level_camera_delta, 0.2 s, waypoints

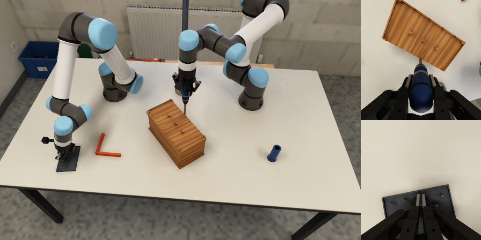R -594 1167 705, -34 94 3, 13 1 99, 2. L 30 873 874, -2 100 0, -90 -2 44, 34. Camera 1197, 0 78 63, 100 0 0

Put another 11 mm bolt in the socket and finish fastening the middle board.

R499499500500500500499 L500502500500500500490
